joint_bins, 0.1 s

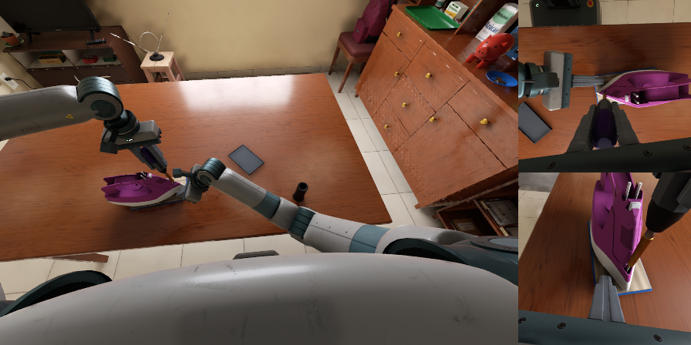R joints 22 -6 -55 92 31 -70 158, 450 283 23, 10 66 -75, 99 -15 0, 0. L joints 85 59 -97 123 -98 83 72, 490 302 190, 0 -1 -100, -12 99 -1, 29. Torso joints 766. Base. Camera 120 -4 715, 50 -5 -86, -9 -100 0

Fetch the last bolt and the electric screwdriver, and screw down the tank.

128 128 128 128 128 128 128 1 128 128 128 128 128 128 128 38 128 128 128 128
